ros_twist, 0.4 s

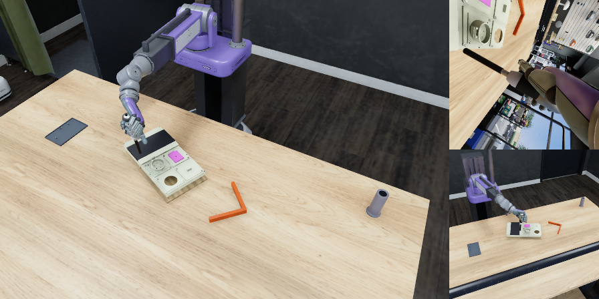R 833 211 213, 91 -6 -41, 3 100 -8, 0, tips 65 95 79, 21 44 87, 5 36 82, -11 35 78, -27 40 74. Base. Camera 1409 915 1021, -62 -34 -71, -49 87 1

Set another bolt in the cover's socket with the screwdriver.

twist: {linear: {x: 0.008, y: -0.104, z: -0.044}, angular: {x: -0.17, y: 0.55, z: -0.27}}
gripper: {position: 0.000}
thumb: {thumb_x: 0.000, thumb_y: 0.000, thumb_z: 0.000}
index: {index_x: 0.000, index_y: 0.000, index_z: 0.000}
middle: {middle_x: 0.000, middle_y: 0.000, middle_z: 0.000}
ring: {ring_x: 0.000, ring_y: 0.000, ring_z: 0.000}
little: {little_x: 0.000, little_y: 0.000, little_z: 0.000}
cmd_vel: {linear: {x: 0.000, y: 0.000}, angular: {z: 0.000}}
